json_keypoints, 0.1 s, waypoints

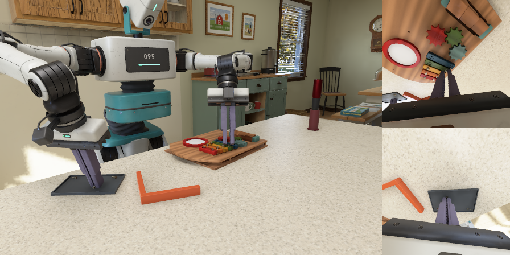R 466 -365 18, -20 28 -94, -80 -60 0, 2. L 557 14 57, 32 -32 -89, 72 70 0, 10. Base. Camera 1026 -543 283, -73 63 -25, 66 75 -2
{"right": {"points": [490.1, -398.0, 131.2, 474.6, -358.3, 18.5, 457.1, -371.4, 18.4]}, "left": {"points": [518.5, 53.2, 163.9, 567.5, 24.9, 57.0, 545.9, 3.9, 56.9]}, "base": [0.0, 0.0, 0.000]}

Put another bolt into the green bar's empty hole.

{"right": {"points": [488.1, -398.0, 143.1, 471.9, -358.8, 30.4, 455.8, -370.9, 30.4]}, "left": {"points": [518.7, 52.7, 176.2, 567.6, 23.9, 69.3, 545.8, 3.0, 69.3]}, "base": [0.0, 0.0, 0.001]}
